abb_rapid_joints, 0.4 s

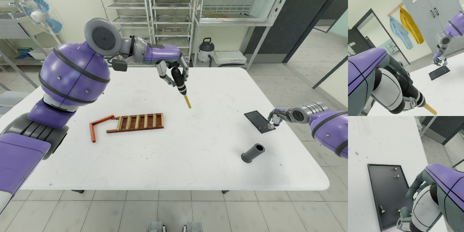R joints 57 65 -43 75 50 -47 39, 532 -510 800, -4 2 -100, 90 -43 -4, 8, tips 17 30 107, 18 64 108, 6 43 74, -10 41 66. L joints 82 30 -38 107 82 -67 -11, 506 -17 1090, 11 -41 -91, -33 84 -42, 22, tips 15 -25 124, 24 -62 125, 6 -61 126, -10 -43 56. Torso joints 431. Base. Head 0 50. Camera 164 0 1308, 64 0 -77, 0 -100 0
T_ROB_R: MoveAbsJ [57.3,65.1,-43.2,75.1,49.9,-47.1,39.1], vmax, fine, tool0;
T_ROB_R: g_MoveTo 8.3;
T_ROB_R: Set_thumb [17.2,30.3,106.7];
T_ROB_R: Set_index [17.8,63.7,107.9];
T_ROB_R: Set_middle [6.5,43.5,74.0];
T_ROB_R: Set_ring [-9.9,40.6,66.2];
T_ROB_L: MoveAbsJ [82.0,30.4,-37.9,107.5,81.8,-66.7,-10.8], vmax, fine, tool0;
T_ROB_L: g_MoveTo 22.0;
T_ROB_L: Set_thumb [15.1,-24.7,124.3];
T_ROB_L: Set_index [23.8,-62.0,125.0];
T_ROB_L: Set_middle [5.8,-61.3,125.6];
T_ROB_L: Set_ring [-9.8,-43.1,55.6];
Set_torso [430.6];
Set_base [0.0,0.0,0.0];
Set_head [0.0,50.0];

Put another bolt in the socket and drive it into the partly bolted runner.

T_ROB_R: MoveAbsJ [59.6,61.7,-44.5,76.8,36.6,-59.3,62.2], vmax, fine, tool0;
T_ROB_R: g_MoveTo 8.0;
T_ROB_R: Set_thumb [17.3,30.1,106.7];
T_ROB_R: Set_index [17.2,63.4,107.8];
T_ROB_R: Set_middle [6.4,43.5,73.9];
T_ROB_R: Set_ring [-9.9,40.6,66.3];
T_ROB_L: MoveAbsJ [82.7,31.0,-38.7,107.5,82.4,-66.0,-10.6], vmax, fine, tool0;
T_ROB_L: g_MoveTo 6.8;
T_ROB_L: Set_thumb [16.8,-46.7,117.7];
T_ROB_L: Set_index [22.4,-52.8,121.7];
T_ROB_L: Set_middle [6.0,-50.3,121.5];
T_ROB_L: Set_ring [-9.8,-43.1,55.7];
